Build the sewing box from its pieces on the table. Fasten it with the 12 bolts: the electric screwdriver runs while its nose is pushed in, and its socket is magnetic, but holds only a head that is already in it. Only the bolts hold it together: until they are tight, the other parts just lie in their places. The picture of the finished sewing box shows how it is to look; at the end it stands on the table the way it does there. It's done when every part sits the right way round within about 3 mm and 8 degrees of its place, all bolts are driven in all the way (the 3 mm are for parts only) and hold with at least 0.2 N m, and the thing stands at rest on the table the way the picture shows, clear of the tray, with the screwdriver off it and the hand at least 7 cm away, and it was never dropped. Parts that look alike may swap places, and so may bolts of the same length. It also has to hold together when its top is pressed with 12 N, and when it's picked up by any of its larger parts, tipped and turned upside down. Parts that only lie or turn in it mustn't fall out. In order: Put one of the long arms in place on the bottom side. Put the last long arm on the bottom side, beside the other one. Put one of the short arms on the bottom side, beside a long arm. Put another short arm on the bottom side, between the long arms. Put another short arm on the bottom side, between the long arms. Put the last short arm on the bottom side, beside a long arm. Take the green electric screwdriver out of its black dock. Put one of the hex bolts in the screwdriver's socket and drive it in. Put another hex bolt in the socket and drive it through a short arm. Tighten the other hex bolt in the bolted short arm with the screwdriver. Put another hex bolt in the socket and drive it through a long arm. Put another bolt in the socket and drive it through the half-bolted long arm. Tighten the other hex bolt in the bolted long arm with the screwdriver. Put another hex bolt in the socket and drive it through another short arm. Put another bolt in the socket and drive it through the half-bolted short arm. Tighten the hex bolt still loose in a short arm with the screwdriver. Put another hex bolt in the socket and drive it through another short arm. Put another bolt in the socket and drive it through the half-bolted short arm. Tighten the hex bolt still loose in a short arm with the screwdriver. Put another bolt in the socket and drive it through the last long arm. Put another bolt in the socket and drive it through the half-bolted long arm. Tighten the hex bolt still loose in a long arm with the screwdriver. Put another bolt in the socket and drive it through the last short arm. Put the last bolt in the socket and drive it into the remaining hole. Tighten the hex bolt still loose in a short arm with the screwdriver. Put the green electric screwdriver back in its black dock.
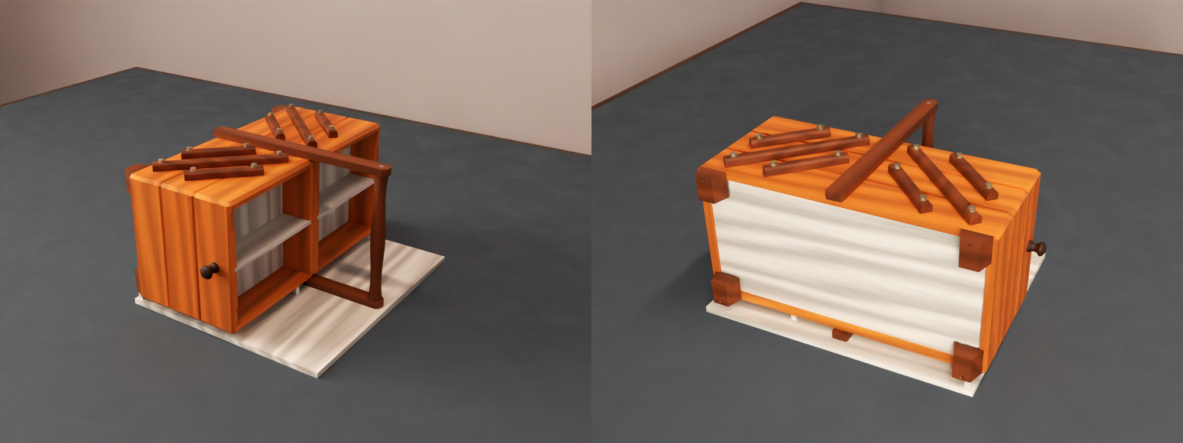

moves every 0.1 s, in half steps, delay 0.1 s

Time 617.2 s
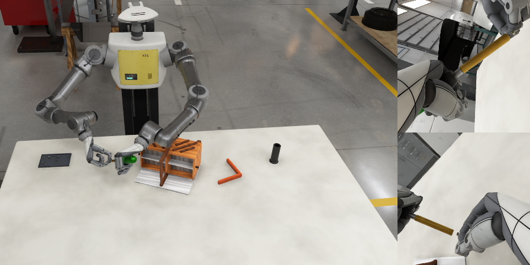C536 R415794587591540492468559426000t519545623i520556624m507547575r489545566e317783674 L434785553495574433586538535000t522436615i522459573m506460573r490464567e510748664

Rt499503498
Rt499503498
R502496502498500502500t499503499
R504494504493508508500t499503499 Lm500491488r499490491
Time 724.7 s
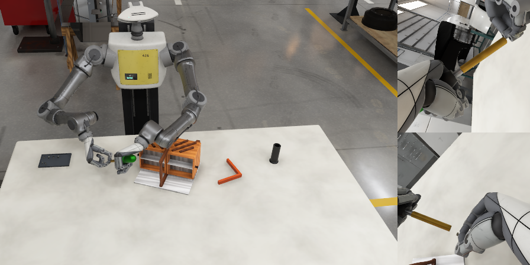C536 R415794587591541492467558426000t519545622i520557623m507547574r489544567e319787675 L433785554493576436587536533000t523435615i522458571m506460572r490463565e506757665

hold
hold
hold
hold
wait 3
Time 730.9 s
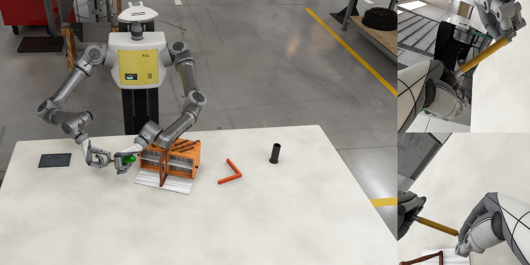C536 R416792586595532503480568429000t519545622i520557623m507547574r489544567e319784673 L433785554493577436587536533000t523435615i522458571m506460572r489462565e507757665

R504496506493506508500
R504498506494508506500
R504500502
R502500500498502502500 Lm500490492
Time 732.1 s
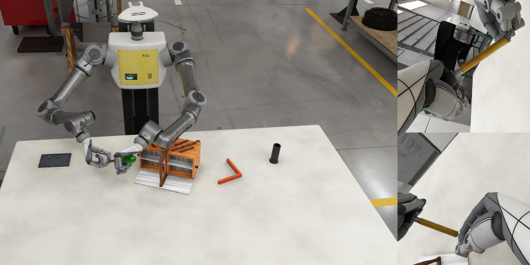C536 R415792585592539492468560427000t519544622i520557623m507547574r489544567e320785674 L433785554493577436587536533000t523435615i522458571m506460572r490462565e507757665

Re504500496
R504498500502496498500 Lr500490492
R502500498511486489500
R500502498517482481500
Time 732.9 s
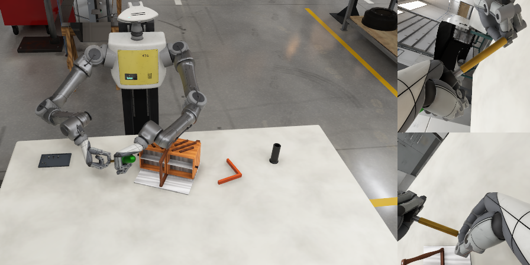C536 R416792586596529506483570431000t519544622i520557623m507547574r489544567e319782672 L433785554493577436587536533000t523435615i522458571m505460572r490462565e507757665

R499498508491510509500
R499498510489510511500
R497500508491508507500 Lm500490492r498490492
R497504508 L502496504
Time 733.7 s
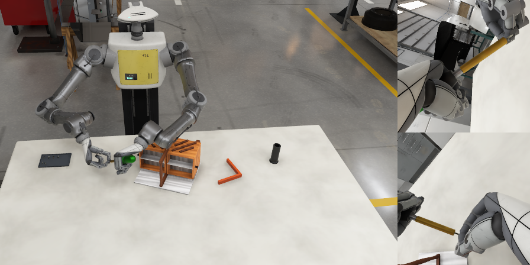C536 R414794587594535498474564428000t519545622i520557623m507547574r489544567e318785675 L433785554493576436587536533000t523435615i522458571m506460572r489462565e507757665

R502496502t500501500
hold
Lm501490493r499490492
hold
hold
hold
Lm500490492
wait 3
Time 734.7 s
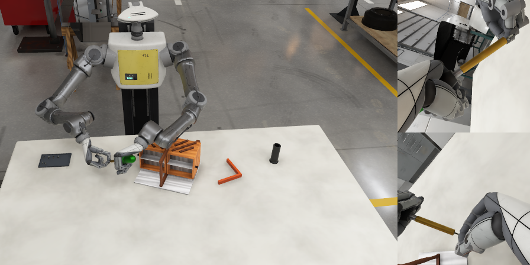C536 R414794587594535498474564428000t519545622i520557623m507547574r489544567e318784675 L433785554493577436587536533000t523435615i522458571m506460572r490462565e507757665

Lr500490492
hold
hold
hold
hold
hold
Lr499490493
hold
Lm499490492
hold
Lr498491492
hold
hold
Lm500490492
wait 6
R502498502 Lm501490492r500490492
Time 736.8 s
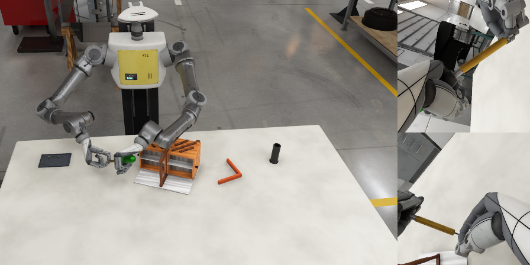C536 R415794587594535498474564428000t519545622i520557623m507547574r489544567e318784675 L433785554493576436587536533000t523435615i522458571m506460572r489462565e507757665

Ri500499500 L502494504
R502500504t500499500i500501500 L504492502
R499502508 L508488499
R495504510500500502500t500498500i500502500m500500502r500500501e494496502 L512484495
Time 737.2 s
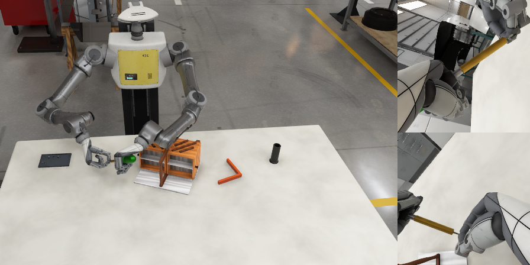C536 R414794587593535498474564428000t519544622i520557623m507547574r489544567e318785675 L434784553493577436587536533000t523435615i522458571m506460572r490462565e506756665

R489506513500502504500t499495500i499505500r500500503 L514478497498502498500
R479508521500504506500t499494500i499505500m500499504r500500504 L516472507494504494500m500490492
R460514535499510514500i499504500 L518462533487510489500
R443518548501516522500m499500502 L518452563481516485500e565494518
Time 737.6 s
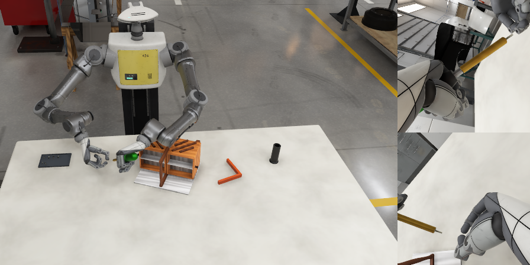C536 R408797591591541494467562429000t518539622i519562623m507546578r489544570e313785679 L436779555494573432590533528000t523435615i522458571m506460572r490462565e511754666

R432522558502518528500m499501502 L521446582475518480500r498491492
R426526561502520532500 L522442588473520478500
R420530563504520534500 L522442590471522478500m499490492
R418530561506520532500m500500501 L522442590471524480500
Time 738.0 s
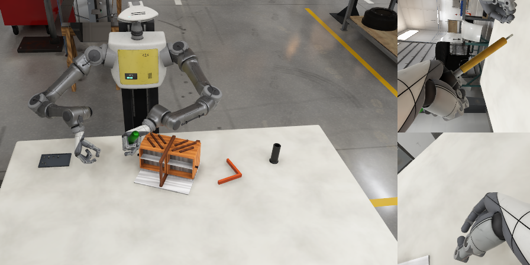C536 R390804603578560482444553436001t518538622i519563623m507547580r489544571e302782689 L441766571493558419597522508000t523435615i522458571m506460572r489462565e530750673

R418528559508520533500 L524444592471524482500
R422528559508520533500e464476528 L524448594469524484500
R424528559510522533500 L526456598467524484500e569490549
R422526559512522533500 L528466600465524486500m500490492
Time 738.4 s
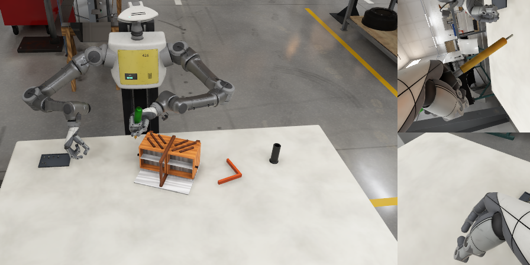C536 R368813617555580474421538452001t518538622i519563623m507547580r489544571e293778697 L446752593483534408599506484000t523435615i522458571m505460572r489462565e546748683

R424526559512520533500 L528480598465524488500
R424526557514520533500 L526496592467524488500r500490493e558512562
R422526557516522531500 L517510569474518492500
R420526557516522531500 L509520543484510497500
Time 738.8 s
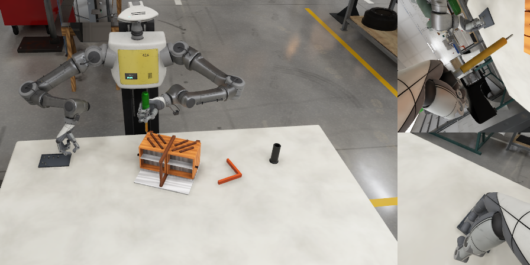C536 R351818628534591475409525466001t518538622i519563623m507547580r489544571e288773703 L449750609472516405595495471000t523435615i522458571m506460572r490462565e558750696

R422528553516520529500 L503518520492506497500
R431526546514518525500e487486513 L499510508
R456518533511512517500 L500504504
R479510519507506509500 Lm501490492
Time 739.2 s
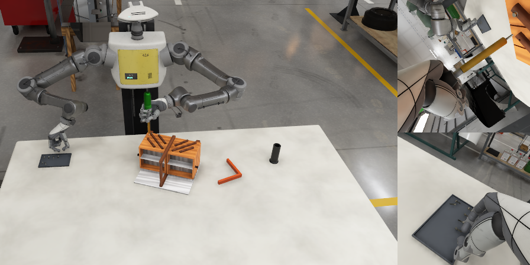C536 R336823638515597481403511479001t518538622i519563623m507547580r489544571e285770707 L449753611470512406595492468000t523435615i522458571m506460572r490462565e559753698

R493504508
hold
R500498502500500502500 L500496502502500500500
hold
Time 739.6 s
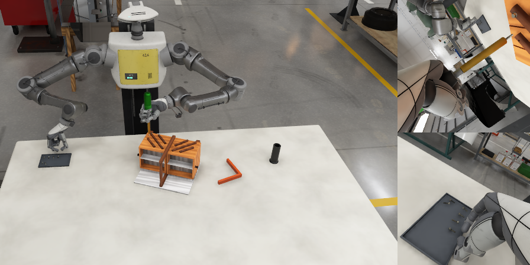C536 R335824639513597482402510480001t518538622i519563623m507547580r489544571e285770707 L449753611469512406595492468000t523435615i522458571m506460572r490462565e559753698

Lr498491492
Lm500490492
hold
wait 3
Lm499490492
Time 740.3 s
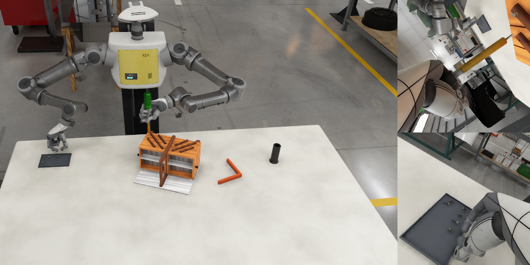C536 R335824639513597482402510480001t518538622i519563623m507547580r489544571e285770707 L449753611469513406595493468000t523435615i522458571m506460572r489462565e559753698

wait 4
Lm500490492r500490493
hold
Li501493490
hold
hold
hold
Lm501490492
hold
Lr498491492
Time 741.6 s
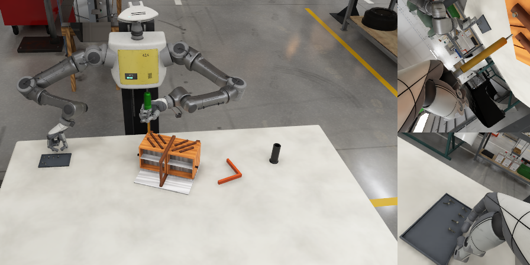C536 R335824639513597482402510480001t518538622i519563623m507547580r489544571e285770707 L449753611469513406595493468000t523435615i522458571m506460572r490462565e559753698

hold
hold
Lm500490492
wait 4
Li500493490
Lm499490492
hold
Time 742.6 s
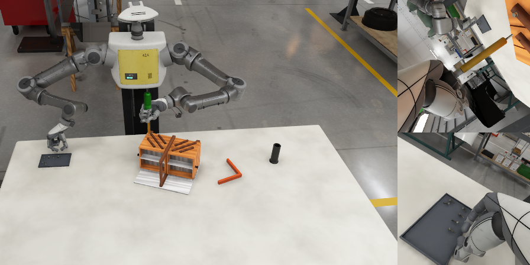C536 R335824639513597482402510480001t518538622i519563623m507547580r489544571e285770707 L449753611469513406595493468000t523435615i522458571m505460572r489462565e559753698

hold
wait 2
Rt500501500i500499500
R500502498t500502500 L500498498
R501504492500502500500t500502499i500498499m500500498r500500498 L501500492r500490493
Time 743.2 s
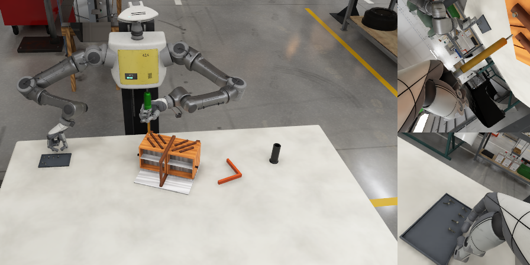C536 R335824639513597482402510480000t518538622i519563624m507547580r489544571e285771707 L449753611469513406595493468000t523435615i522458571m505460572r489462565e559754698

R497508484t500502499m500500497r500500497 L499500490m501490492
R494512476i500498499m500500497 L499500490
R495514480t500501500m500500497r500500498 L499502492
R499514490i500499500 L500502496
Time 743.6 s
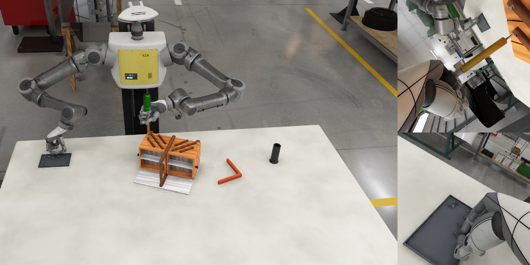C536 R334828634513598482402510481000t518540621i519561623m507547576r489544568e286772705 L449754608469513406595493468000t523435615i522458571m506460572r490462565e558756697

R500512498 L500502500
R500506502 L502502502i501493490r498491493
R500502502 L504502504
Rt500501500 L504500504
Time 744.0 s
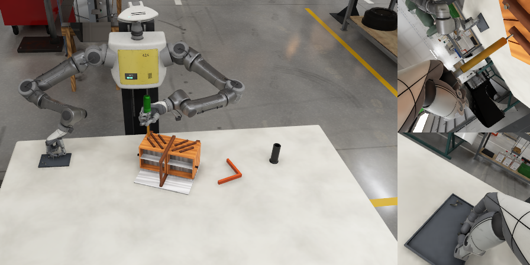C536 R333829633513598482402510481000t518541622i519561623m507547576r489544567e287773705 L449755608469513406595493468000t523435615i522458571m506460572r490462565e557757697

L500498504m500490492
L496498504
Rt500499501i500501501m500500502r500499504 L500498502
L504498500
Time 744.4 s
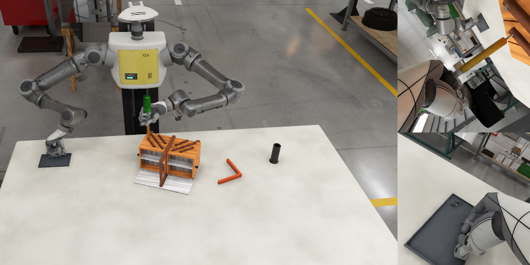C536 R333829633513597482402510481000t518541622i519561623m507547576r489543569e287773705 L449755608469513406595493468000t523435615i522458571m506460572r489462565e557757697

Rm500500502 L500498500e498500496
Rm500500502 L494498500r499491492
Rm500500502 L498498498
Rm500500502 L504496500
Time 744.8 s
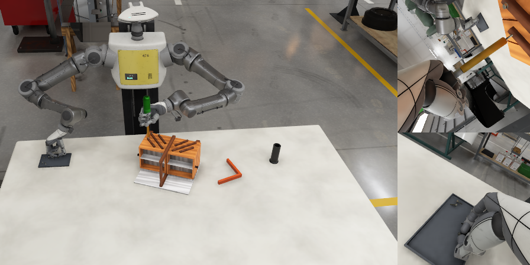C536 R333829633513597482402510481000t518540622i519561623m507547578r489543571e287774705 L449755607470513406595493468000t523435615i522458571m506460572r490462565e557756696

L502496504
L498496506
L498498506m499490492
L502500506
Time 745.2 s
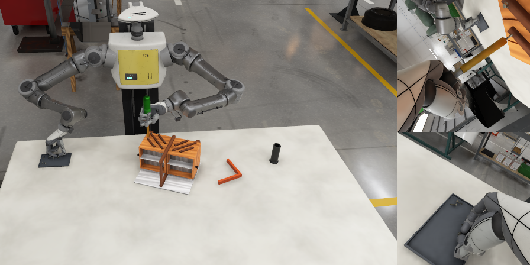C536 R333829633513597482402510481000t518540622i519562624m507547579r489543571e287774705 L449755607469513406595493468000t523435615i522458571m506460572r490462565e557756696

hold
hold
Lm500490492
hold
hold
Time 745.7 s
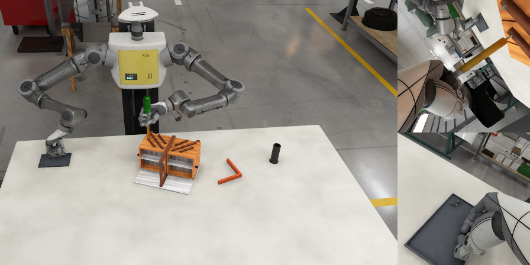C536 R333829633513597482402510481000t518540622i519562624m507547579r489543571e287774705 L449756607469513406595493468000t523435615i522458571m506460572r489462565e557757697

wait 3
R502500502
Lm501490492r500490493
hold
hold
R500500502
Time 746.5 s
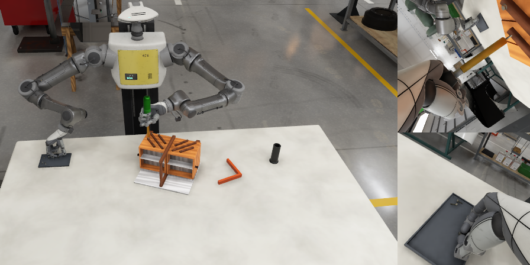C536 R334830633513597482402510481000t518540622i519561623m507547579r489543571e287774705 L449756608469513406595493468000t523435615i522458571m506460572r490462565e557757697

Rt501503500i500498500
Rt501505500i500496501 Li501493489
Rt501505500
R502500502i500496500 Lr498491493
R502502502t500503499i500498499 Lm499490492
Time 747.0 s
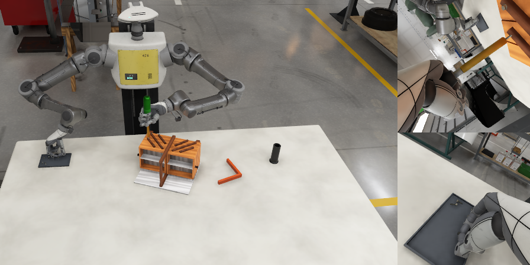C536 R333830633513597482402510481000t519545623i519558624m507547579r489543571e287774705 L449756608469512406595493468000t523435615i522458571m506460572r490462565e557757697

Rt501504498i501497498m500500497r500501497
Rr500500497
Rt500505499m500500496r500500497
Ri500497499m500500497r500500497
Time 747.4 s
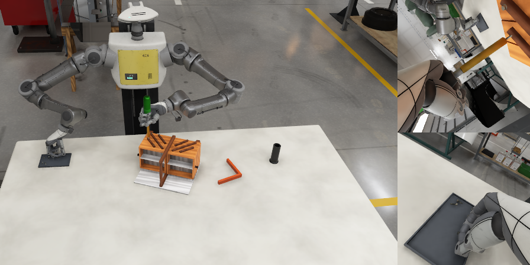C536 R334830633513597482402510481000t519545622i520557623m507547576r489543568e287774705 L449756608469512406595493468000t523435615i522458571m506460572r489462565e557757697

Rt500504499m500500497r500500497
R500500502m500500497r500500497 Lm500490492
Rr500501498
Rm500501498
